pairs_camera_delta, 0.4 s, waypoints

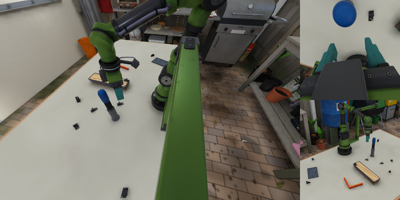R -144 -38 455, -5 63 77, -40 -72 57, 64. Camera 540, 0 -62 -78

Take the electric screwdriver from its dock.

position x=-58 y=+38 z=+13 rotation rx=+0.0 ry=+0.0 rz=+0.1
